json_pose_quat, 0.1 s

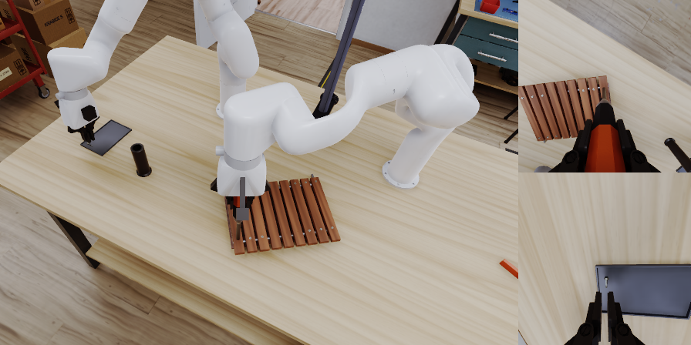R 456 -659 59, 13 4 -99, -99 11 -13, 7. L 559 -48 240, 0 -1 -100, 48 -88 1, 30. Camera 958 134 887, -59 -21 -78, -42 90 8
{"right": {"position": [0.456, -0.659, 0.059], "rotation": [0.064, -0.668, 0.741, -0.029], "gripper": 0.007}, "left": {"position": [0.559, -0.048, 0.240], "rotation": [0.003, 0.970, 0.245, 0.000], "gripper": 0.030}}

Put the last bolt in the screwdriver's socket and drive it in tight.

{"right": {"gripper": 0.009}, "left": {"position": [0.559, -0.049, 0.239], "rotation": [0.003, 0.969, 0.245, -0.001], "gripper": 0.000}}
